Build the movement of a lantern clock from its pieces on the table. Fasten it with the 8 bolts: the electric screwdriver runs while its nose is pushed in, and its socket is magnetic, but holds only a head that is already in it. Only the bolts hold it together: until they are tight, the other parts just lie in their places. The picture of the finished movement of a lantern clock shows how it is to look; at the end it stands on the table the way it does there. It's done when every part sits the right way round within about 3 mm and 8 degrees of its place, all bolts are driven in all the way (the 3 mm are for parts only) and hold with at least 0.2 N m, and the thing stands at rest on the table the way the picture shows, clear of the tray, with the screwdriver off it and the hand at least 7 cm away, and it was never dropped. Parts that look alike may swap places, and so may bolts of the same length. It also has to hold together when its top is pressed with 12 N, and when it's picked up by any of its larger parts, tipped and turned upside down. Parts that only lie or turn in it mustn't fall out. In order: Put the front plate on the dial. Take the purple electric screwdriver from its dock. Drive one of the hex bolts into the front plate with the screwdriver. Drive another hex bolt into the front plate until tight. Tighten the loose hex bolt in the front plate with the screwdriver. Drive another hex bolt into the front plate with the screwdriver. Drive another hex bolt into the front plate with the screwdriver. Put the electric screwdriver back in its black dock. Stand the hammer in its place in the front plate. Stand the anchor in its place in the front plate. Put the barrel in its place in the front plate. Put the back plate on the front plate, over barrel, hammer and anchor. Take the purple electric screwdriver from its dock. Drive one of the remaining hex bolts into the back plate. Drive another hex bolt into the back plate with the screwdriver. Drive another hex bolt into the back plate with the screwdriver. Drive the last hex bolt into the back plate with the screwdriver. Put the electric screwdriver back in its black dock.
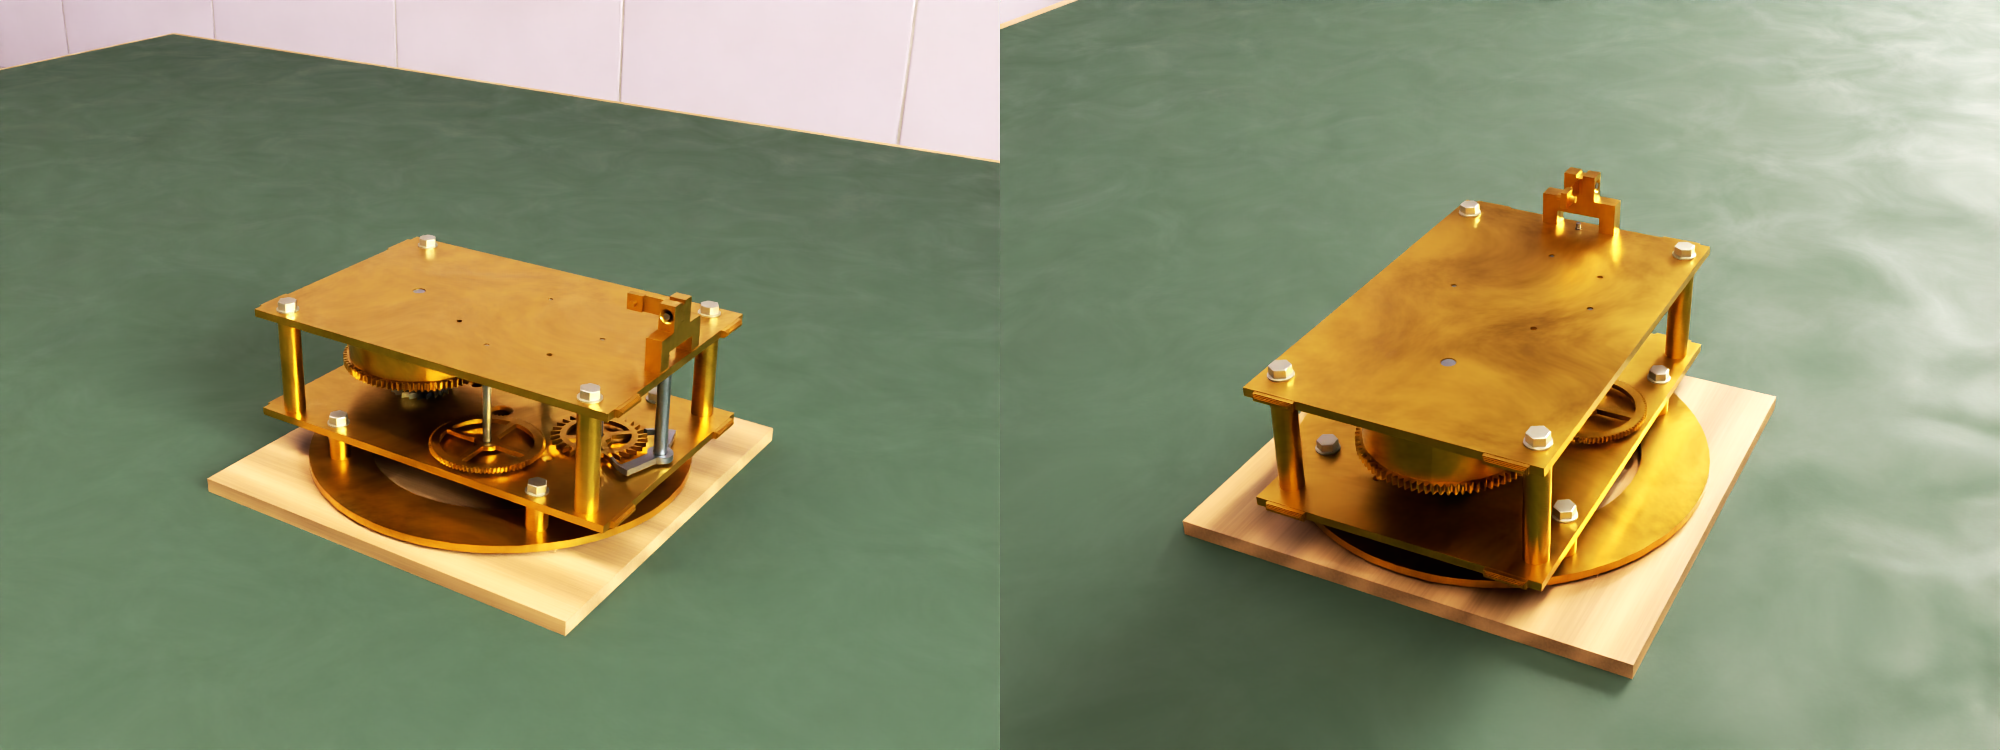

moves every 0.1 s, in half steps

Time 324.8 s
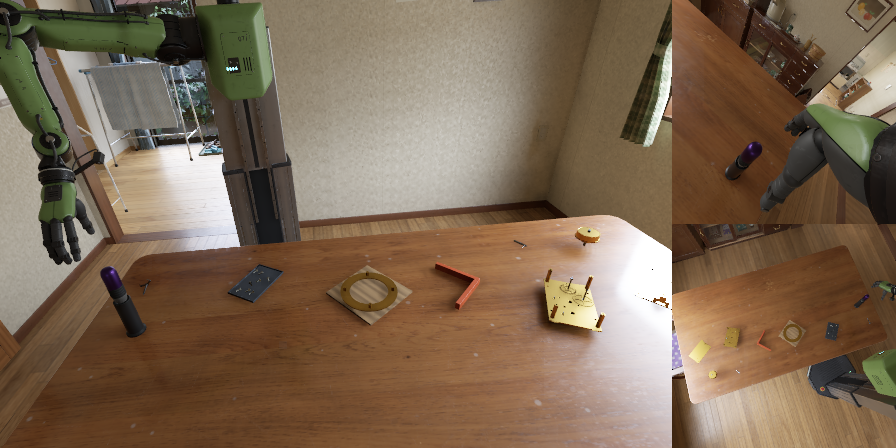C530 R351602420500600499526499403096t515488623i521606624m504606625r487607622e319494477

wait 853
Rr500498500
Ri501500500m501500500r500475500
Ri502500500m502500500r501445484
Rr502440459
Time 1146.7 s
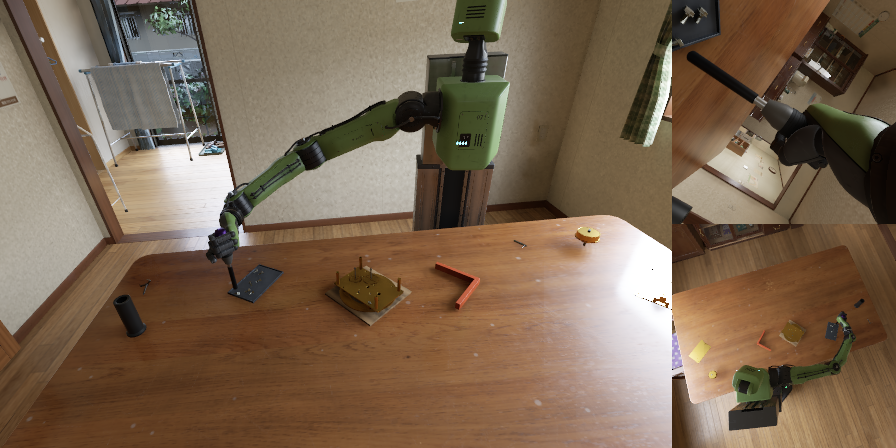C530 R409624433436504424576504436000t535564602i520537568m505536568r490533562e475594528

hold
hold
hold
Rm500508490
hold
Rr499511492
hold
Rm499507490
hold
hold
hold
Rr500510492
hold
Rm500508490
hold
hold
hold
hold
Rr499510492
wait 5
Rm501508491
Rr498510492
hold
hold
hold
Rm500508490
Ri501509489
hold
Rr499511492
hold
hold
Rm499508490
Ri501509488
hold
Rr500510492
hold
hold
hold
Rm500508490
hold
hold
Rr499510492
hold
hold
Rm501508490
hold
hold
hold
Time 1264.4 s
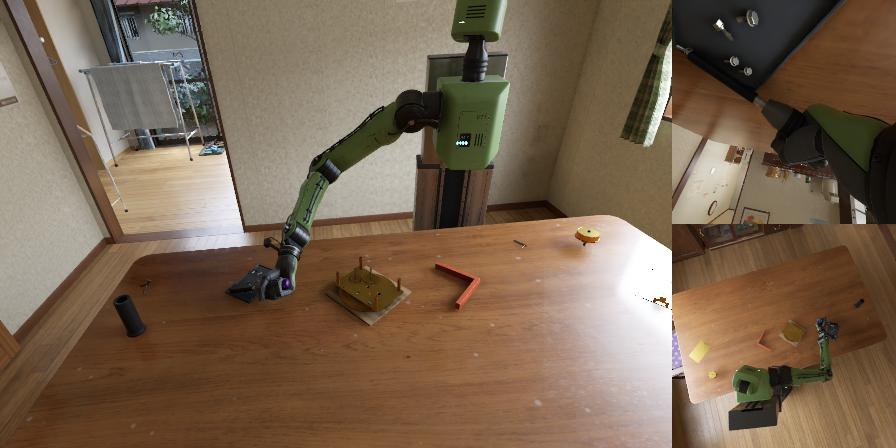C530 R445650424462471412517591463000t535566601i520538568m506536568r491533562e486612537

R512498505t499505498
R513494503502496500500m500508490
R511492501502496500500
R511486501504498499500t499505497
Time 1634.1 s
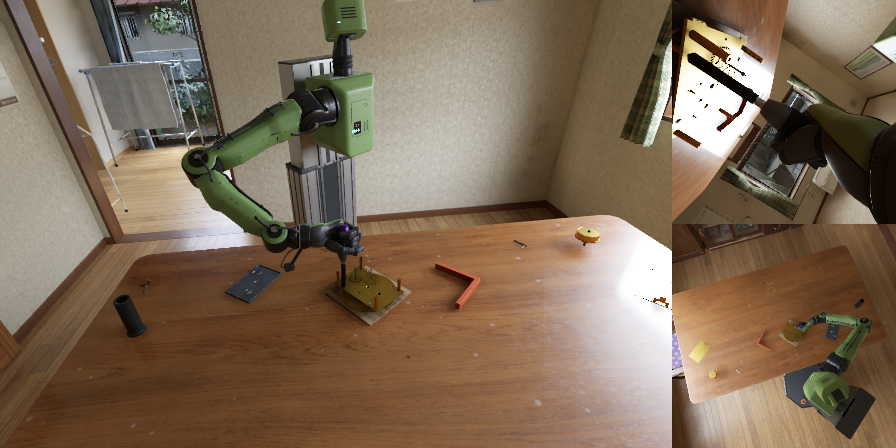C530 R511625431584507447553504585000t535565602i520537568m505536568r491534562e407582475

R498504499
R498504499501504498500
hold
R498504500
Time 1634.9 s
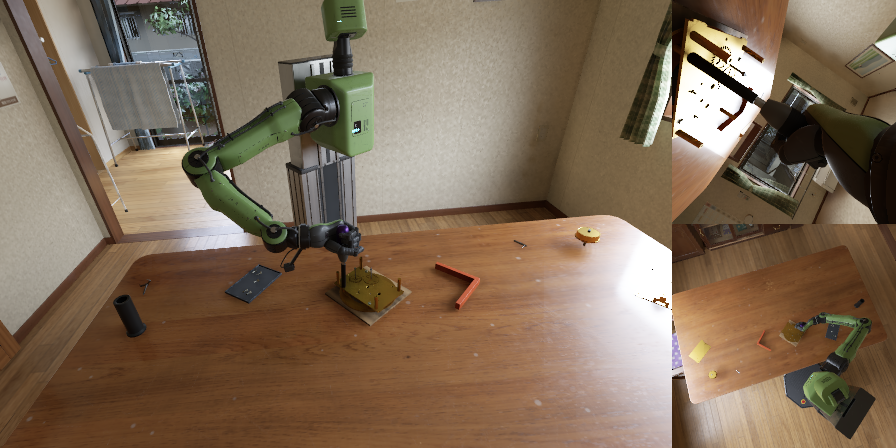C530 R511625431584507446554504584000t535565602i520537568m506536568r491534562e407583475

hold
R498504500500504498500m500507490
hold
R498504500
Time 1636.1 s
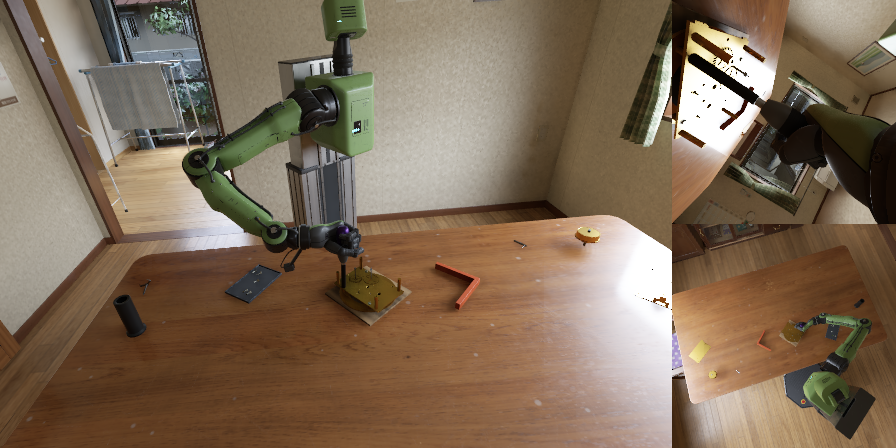C530 R511626431583507444556504583000t535565602i520537568m506536568r491534562e407583476

R498506500500502498500
hold
hold
hold
hold
hold
Rt499504498
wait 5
Rm499507490
hold
hold
Rm500507490
hold
hold
hold
Ri502508488
hold
Rm501507490
hold
R498502500501500498500
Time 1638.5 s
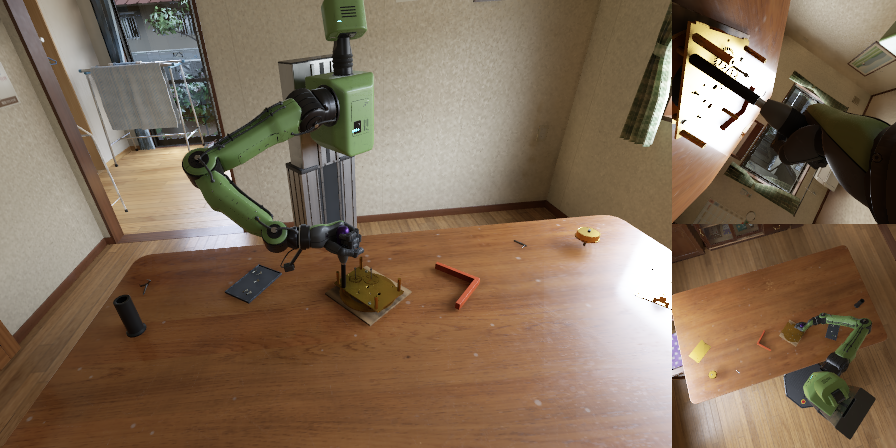C530 R511626431583507444556504583000t535565602i520537569m506536568r491534562e407583476

R500498500501498498500
R500496502501496498500r500510491
R499494504500494498500
R499492504500492498500m500507490
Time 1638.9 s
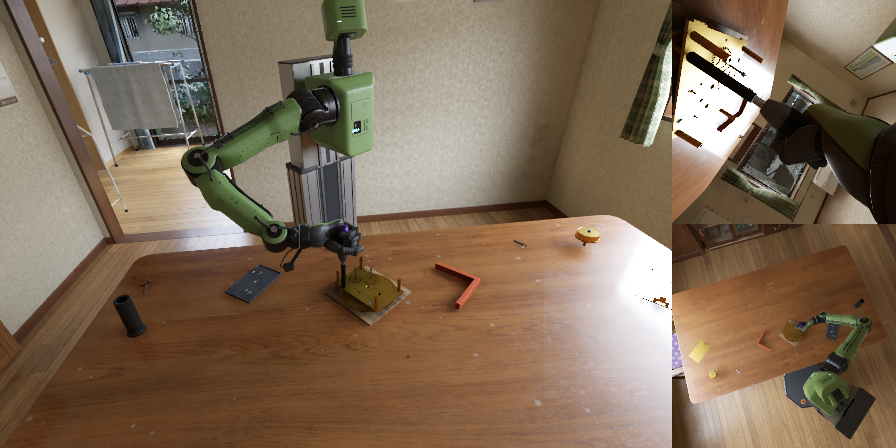C530 R511625432585507448552504585000t535565602i520538569m506536568r491533562e407582475

R501488504501494498500r499510491
R503482503501492498500
R503474505502486500500
R504464507502480501500t499505497i501508487
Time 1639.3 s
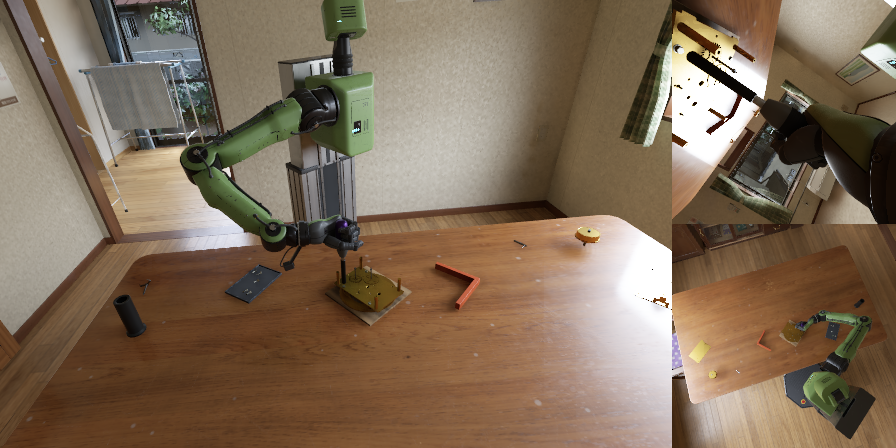C530 R511620433589505455545503589000t535565602i520538568m506536568r491533562e408579473

R507454511500474502500
R507452511500476500500
R504462509500482500500
R501476504500488500500t498504497m499507490
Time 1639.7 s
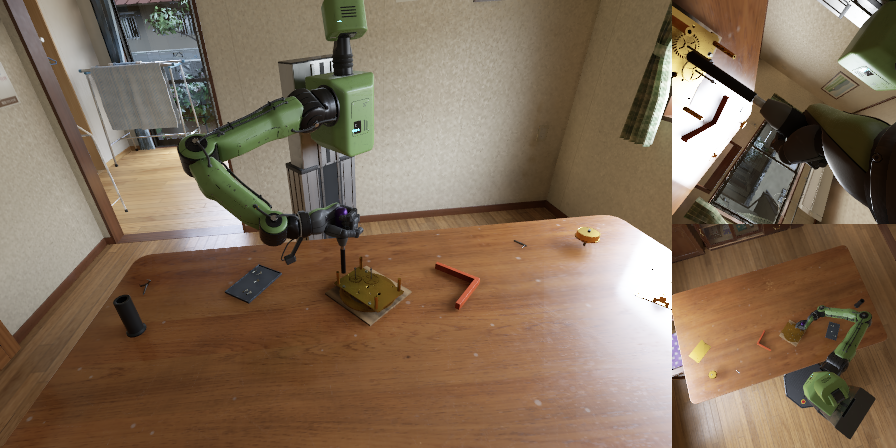C530 R513612435595506469531503595000t536566602i520538568m506536568r491533562e410571468

R500488502
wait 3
R502500500m500507490
hold
hold
Ri501508487r498510492
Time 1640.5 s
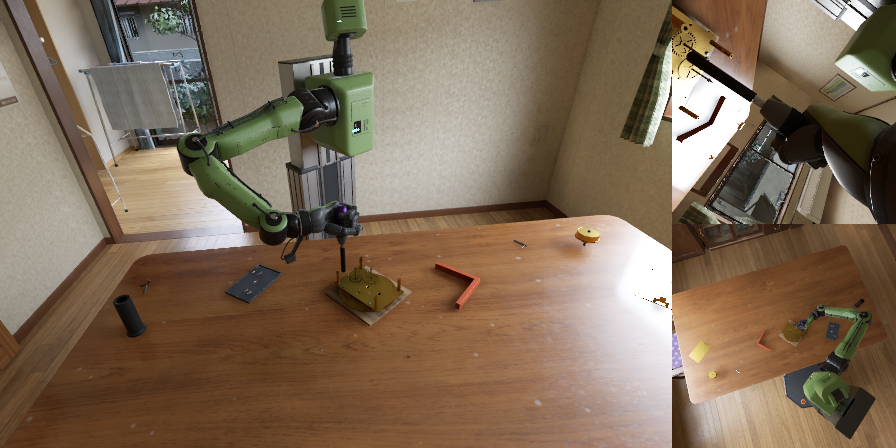C530 R513611435595505470530503595000t535566601i520538568m505536568r490533562e410570467

hold
Rt499503498
hold
hold
Rr499510492
hold
hold
Rr500510492
hold
Rt498503499
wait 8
Rt499504497
Rm501507490r499510491
hold
hold
Rm500507490
hold
hold
hold
hold
hold
hold
Rr498510492
Rm499507490
hold
hold
Rr499510492
hold
Rm500507490
hold
hold
Rr500510492
hold
hold
hold
hold
hold
hold
hold
Rt499503498
hold
hold
hold
hold
Rm501507490
hold
hold
Rm500507490r499510491
hold
hold
hold
Rr498510492
Rt499504498
hold
hold
Rm499507490
Rr499510492
hold
hold
Rt498504498m500507490
Rr500510492
hold
hold
hold
hold
hold
Rt499504497
hold
hold
hold
hold
hold
Rr499510491
hold
hold
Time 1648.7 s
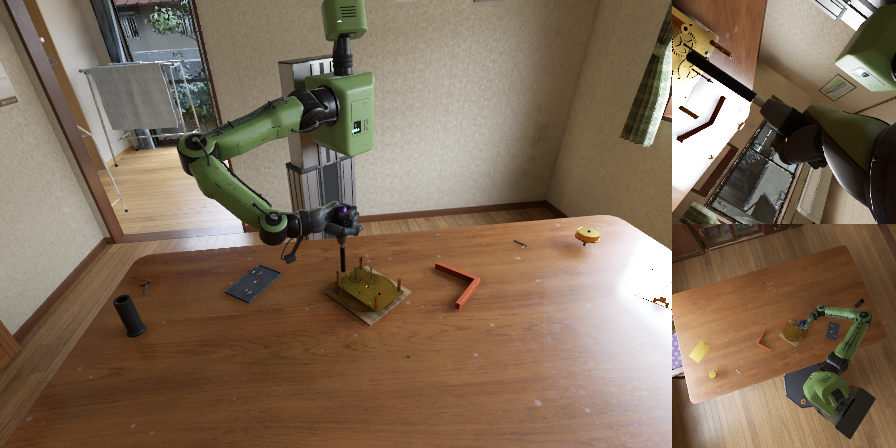C530 R513611435595505470530503595000t535565602i520538568m506536568r490533562e410570467

hold
Rm501507490
hold
hold
Rm500507490
hold
hold
hold
hold
Rr498510492
hold
hold
Rr499510492
Rm499507490
hold
hold
hold
hold
hold
Rm500507490
hold
Rr500510492
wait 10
Rm501507490
Rr499510492
hold
hold
Rm500507490
hold
hold
hold
hold
Rm499507490
Rr498510491
hold
hold
hold
hold
Rr499510492
hold
hold
Rm500507490
Rt498504498r500510492
hold
hold
hold
hold
hold
hold
hold
hold
Rt499504497
Rm501507490
hold
hold
hold
Rr499510491
Rm500507490
hold
hold
Rm499507490
hold
Rr498510492
hold
hold
hold
Rr499510492
hold
hold
hold
Rm500507490r500510492
hold
hold
Rt499503498
hold
hold
hold
hold
hold
Rm501507490
hold
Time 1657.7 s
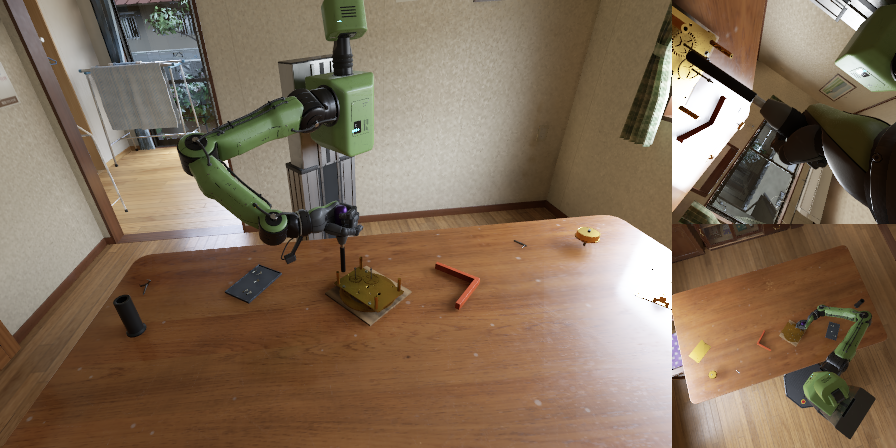C530 R513611435595505470530503595000t535565602i520538568m506536568r491533562e410570467

hold
hold
Rr499510491
Rm500507490
hold
hold
Rm499507491
hold
Rr498510492
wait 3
Rm500507490
Rr499510492
hold
R502496500
R502490500
R502486500r500510492
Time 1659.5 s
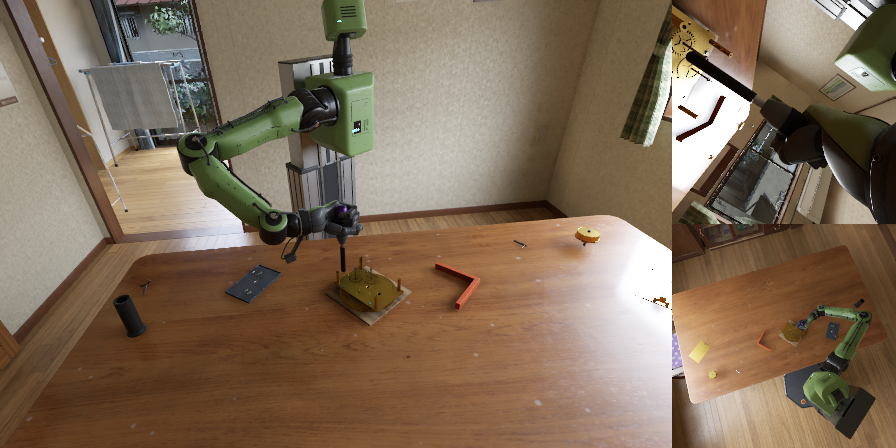C530 R513610435595505470530503595000t535565602i520538568m505536568r490533562e410570467

R500490502t498504499
R500496502
hold
hold
hold
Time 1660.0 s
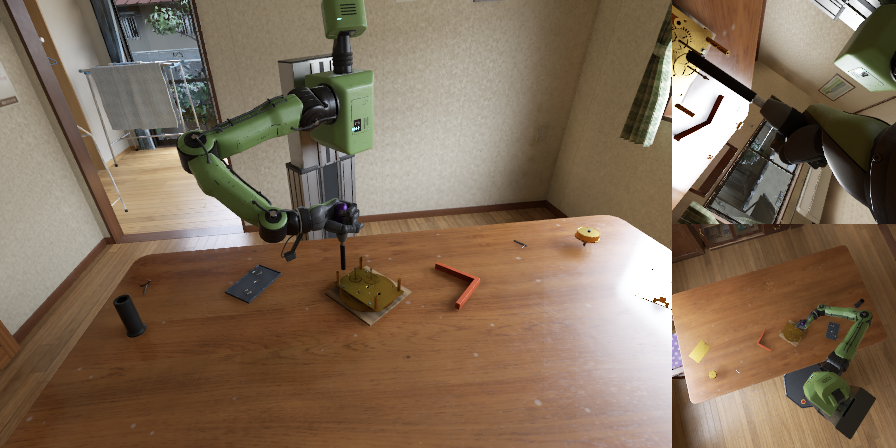C530 R513609435595505470530503595000t535565603i520538568m505536568r491533562e410569467

Rt499504497r499510491
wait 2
Rt498504497
B499500500
B493500501
R500498502m501507490 B482500504
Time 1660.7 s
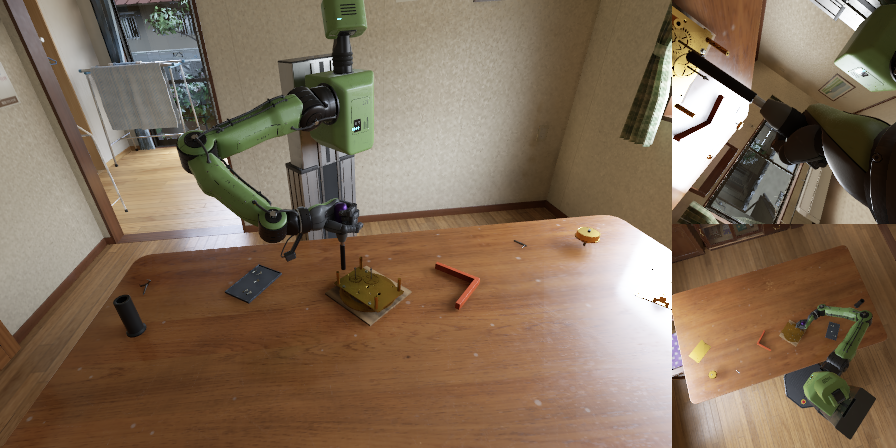C530 R513609436595505470530503595000t535565602i520538568m505536568r491533562e410569468

R501494506499500502500t499504497 B469500507
R503490512 B458500510
R503492512m500507490 B448499513
R504496509 B441499515
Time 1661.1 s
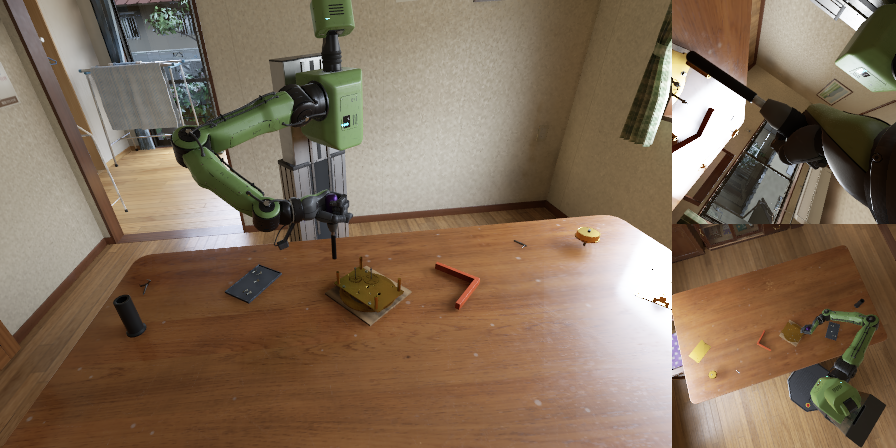C530 R506608450596506473527504596000t535566601i520538568m506536568r491533562e402568478

R504496507500498502500 B436499514
R501496504 B433499513
B433499514
Rr499510492 B436499513
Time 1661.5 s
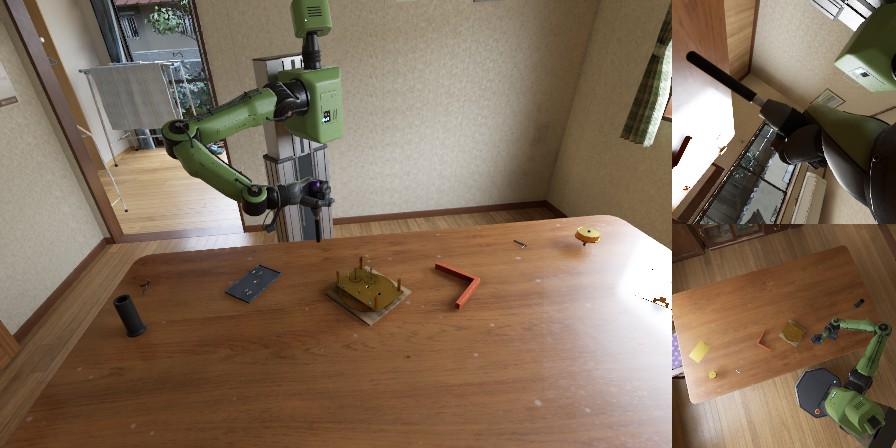C530 R494608473597506478522504597000t535566601i520538568m506536568r491533562e388567495

B441499512
R501502496 B449499510
Rm499507490 B458500508
R500504494 B469500505
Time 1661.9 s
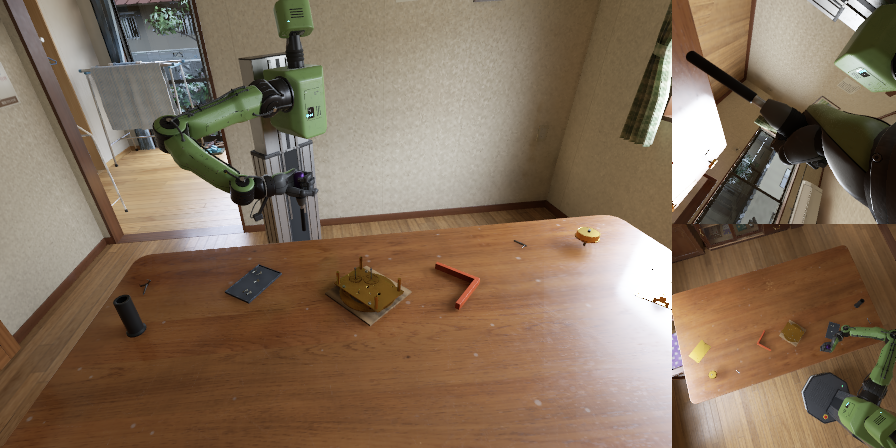C530 R482608489598506480519504598000t535566601i520538568m506536568r491533562e376567509

R500504492500502500500 B481500504
R500504492
R500504494t499503498
R500504494502500501500m500507490
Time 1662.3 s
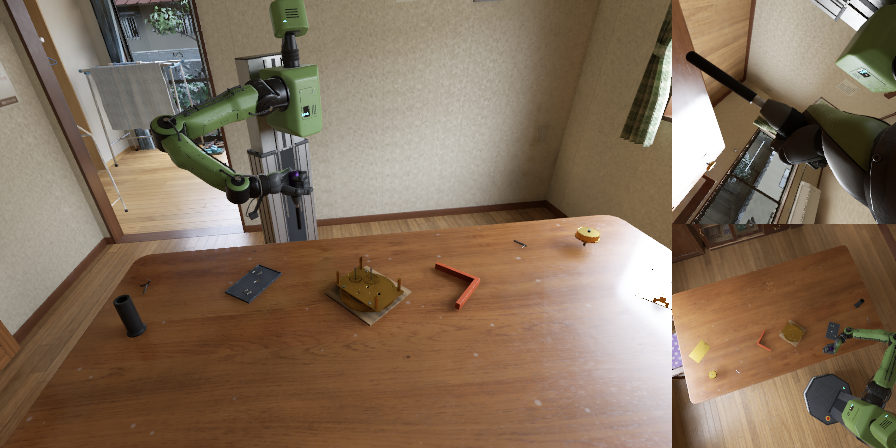C530 R479609492598505480520504598000t535566601i520538568m505536568r491533562e374568512

hold
R498498500
hold
hold
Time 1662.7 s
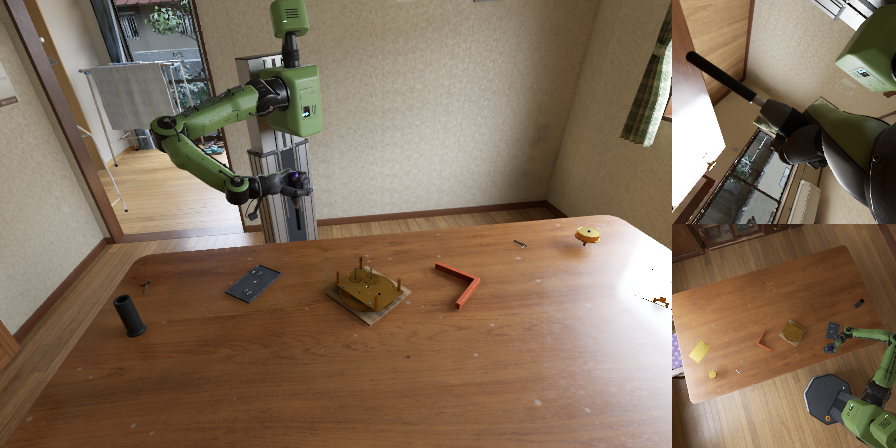C530 R479609491598505480520503598000t535565601i520538568m505536568r491533562e374568512

hold
hold
R500500502
R500498502
Rt498503499
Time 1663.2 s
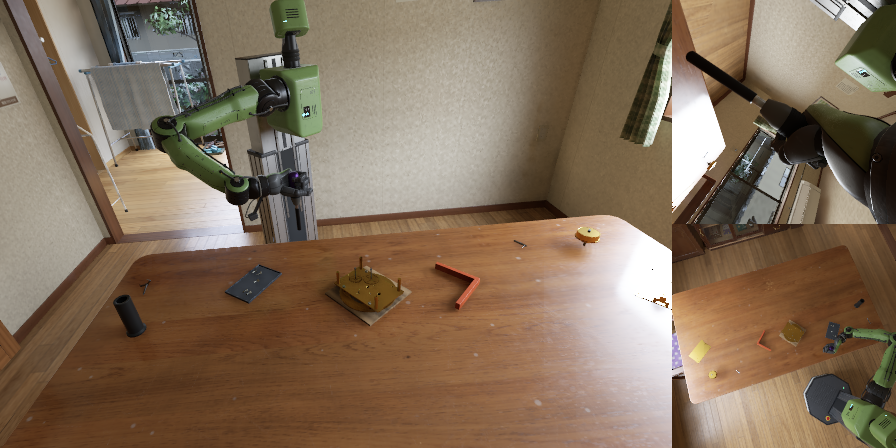C530 R479609491598505480520503598000t535565602i520538568m505536568r491533562e374568512

hold
hold
hold
hold
hold
hold
Rt499504497
hold
hold
hold
Rm501507490
hold
hold
hold
Rm500507490
hold
hold
Rr498510491
hold
Rm499507490
hold
Rr499510492
hold
hold
hold
hold
Rm500507490
Rr500510492
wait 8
Rm501507490
hold
R500500500
R499500494
R495502489500502500500
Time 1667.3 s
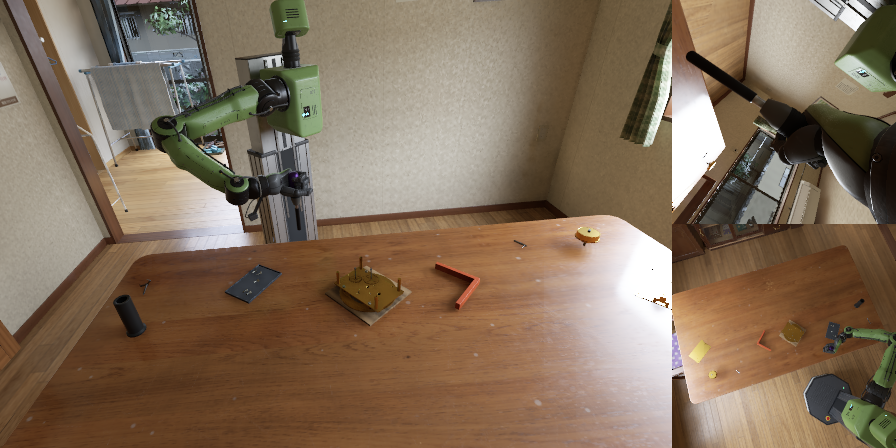C530 R479609491598505480520503598000t535565602i520538568m506536568r491533562e374568512

R486508477500506500500m500507489r499510491
R476514463502508500500
R464518447502512501500
R454522435500514502500m499507490
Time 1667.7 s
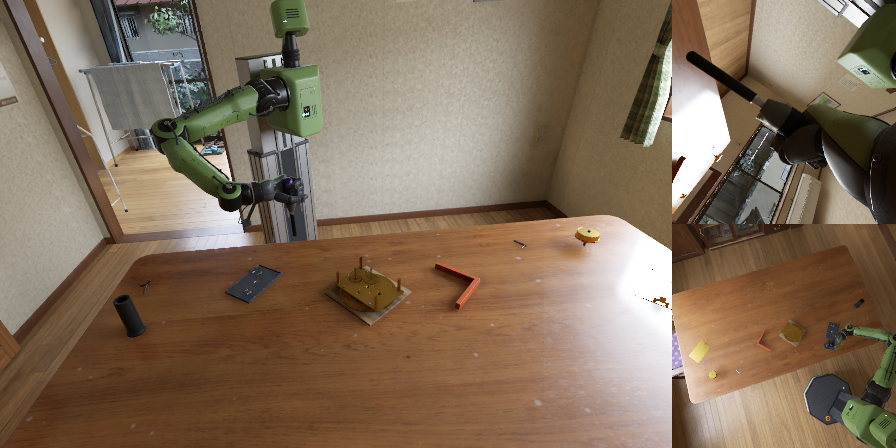C530 R473612483597505475525502597000t535565602i520538568m506536568r491533562e373571513

R447526429500518500500
R444528426500520500500
R440528427500522500500
R435526426500522502500
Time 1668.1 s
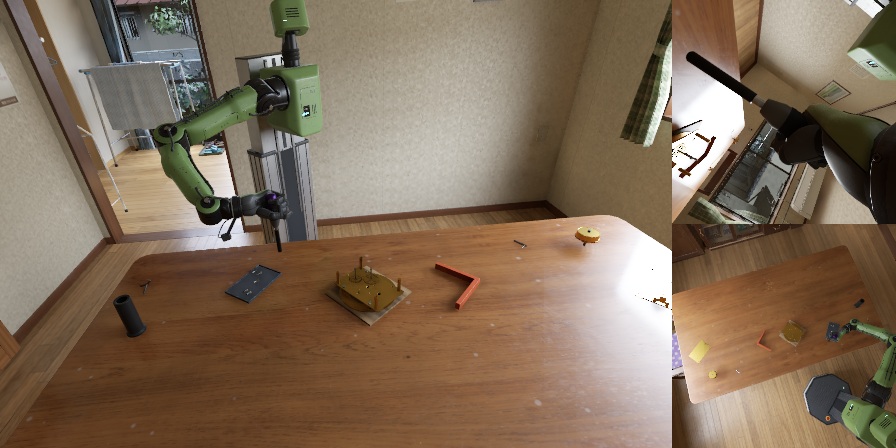C530 R461617468592504462538502592000t535565602i520537568m505536568r491533562e372575516

R435522430500522502500
R440520435498522500500m500507490r498510492
R449516447498520500500
R458512459500516500500
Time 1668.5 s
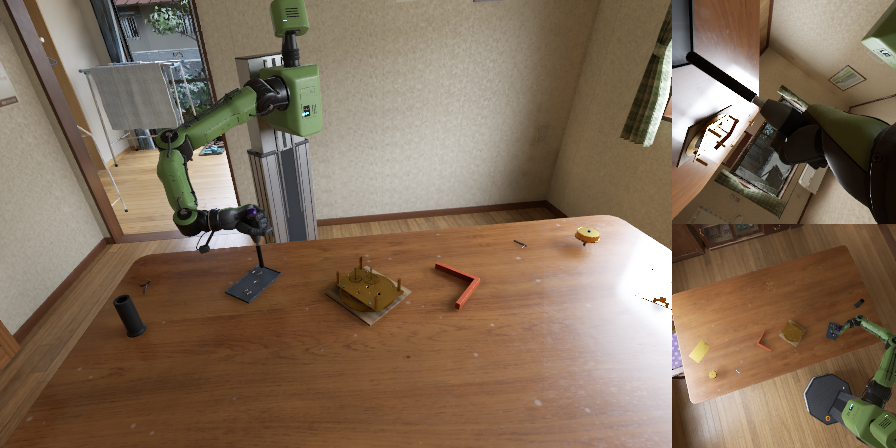C530 R448621454585504448552503585000t535565602i520537568m505536568r490533562e372580518

R470510471500512502500
R483506482500508502500r499510492
R491502490
Rt499504498
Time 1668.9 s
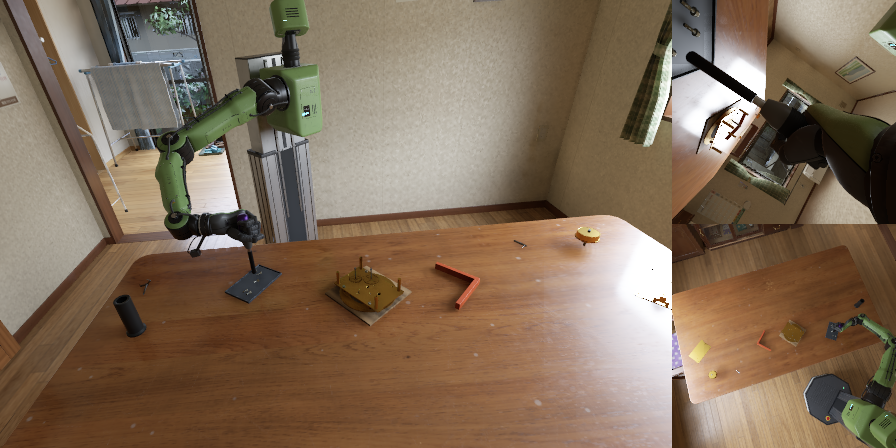C530 R443623450582505443557503582000t535565602i520537568m505536568r490533562e372581518

hold
R502500500
Rr500510492
hold
hold
hold
hold
hold
hold
Rm500507491
hold
Rr499510492
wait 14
Rr498510492
hold
Rt498504497
Rr499510492
hold
hold
hold
hold
hold
hold
hold
hold
Rr500510492
hold
Rt499503498
hold
hold
Rm500507490
hold
hold
hold
hold
Rr499510492
hold
hold
hold
hold
hold
hold
hold
hold
hold
hold
Rr498510491
hold
hold
hold
Rr499510492
Rt499503499
hold
hold
hold
hold
Rr500510492
Rt499504497
hold
hold
hold
hold
hold
hold
Rr499510492
hold
hold
hold
hold
hold
Rt498504498
hold
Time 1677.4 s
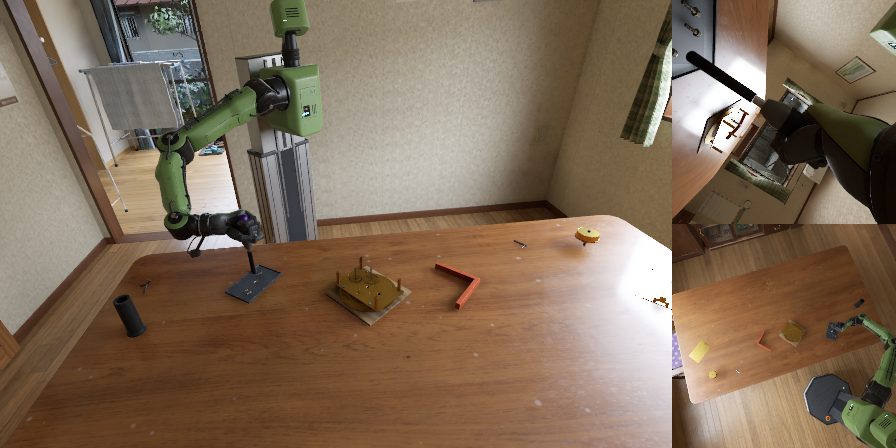C530 R443623450582505443557503582000t535565602i520538568m506536568r491533562e372581518

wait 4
Rr498510492
Rt499504497
R500504498500502500500
R500510498500504500500
R498518499500506500500
R493524498500508502500
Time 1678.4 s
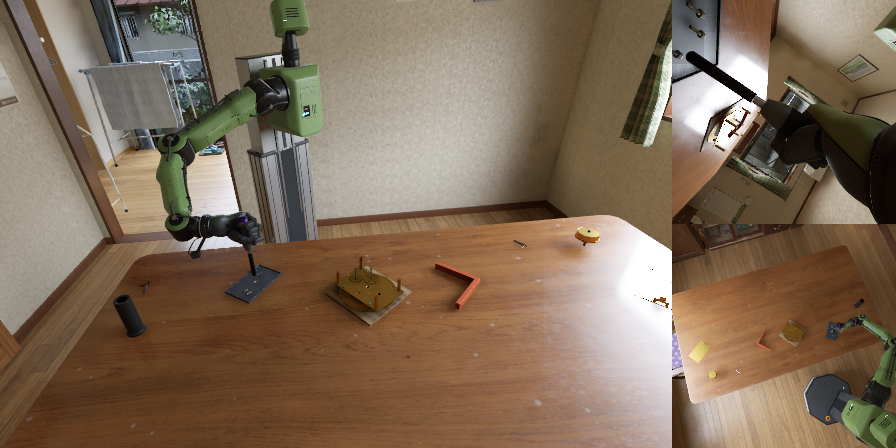C530 R442625449580504440560503580000t535565602i520538568m505536568r490533562e372583519

R493524498500508502500r499510492
R498520499500506500500
R500514498500506500500
R501508496502506501500r500510491
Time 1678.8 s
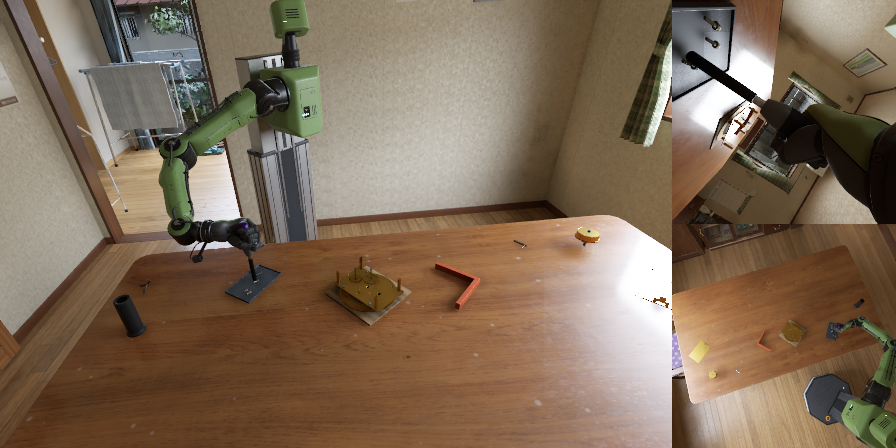C530 R441630449577504436564503577000t535565602i520538568m506536568r490533562e372587521

R503502495502504501500
R503502495500504502500
R502500493
R502500493500502502500r499510492
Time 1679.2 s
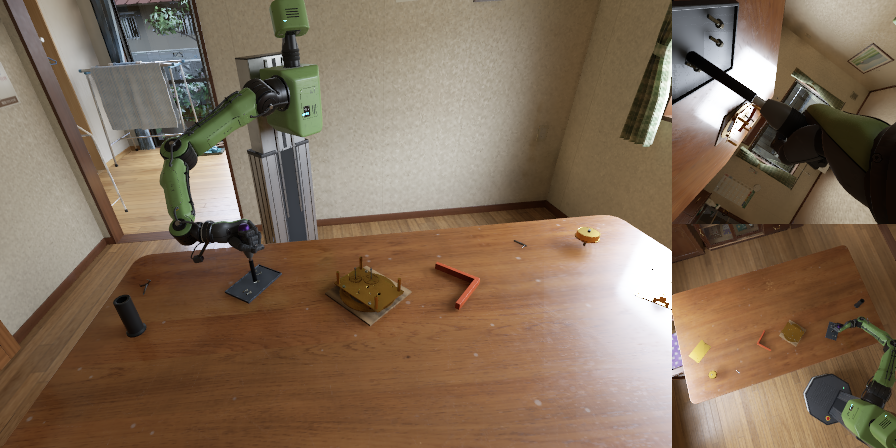C530 R441630447575504434566503575000t535565602i520538568m506536568r491533562e372587521

R502498493502502500500
R503498495500504500500
R503500495
R502500493500502502500
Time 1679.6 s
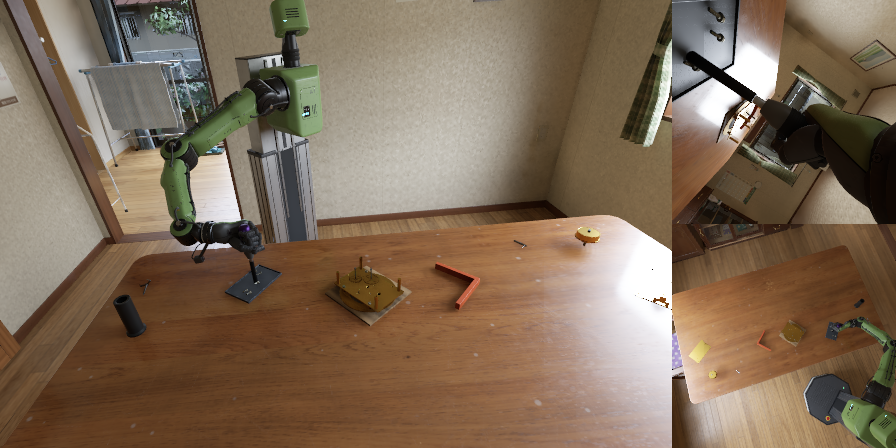C530 R442630446573504432568503574000t535565602i520538568m506536568r491533562e372587521

R502498493502502501500
R502498493500504500500
R505498495500504500500
R505498495500504502500
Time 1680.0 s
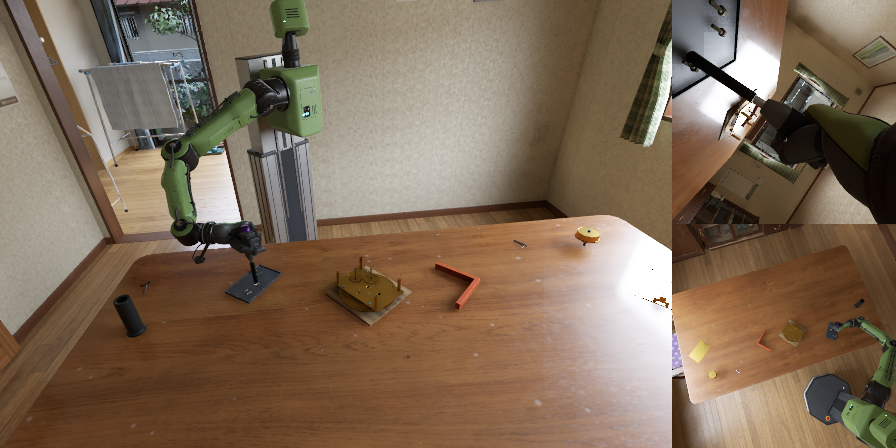C530 R442630445572504431569503572000t535565602i520538568m506536568r491533562e372588521

R505498495
R505498495500502500500
R503500495502504500500t498503498
R503502495
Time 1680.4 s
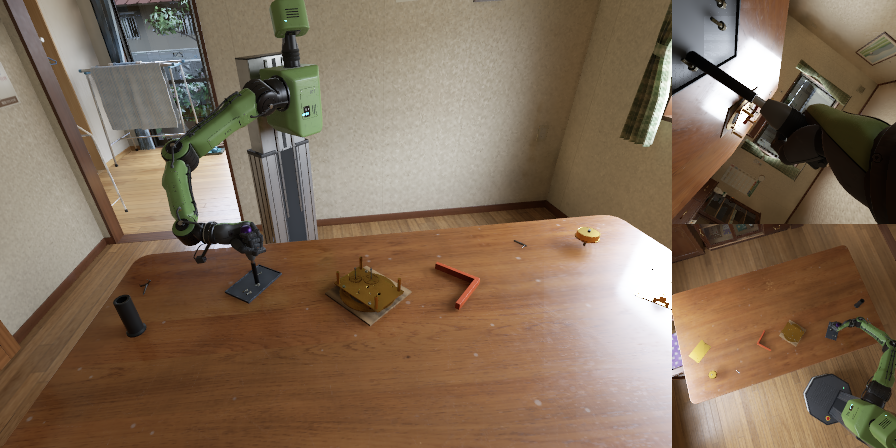C530 R443630443570504429571503570000t535565602i520538568m506536568r491533562e373588521

R503500495500504502500
R503498495
R503498495500504500500
R505498495m499507491
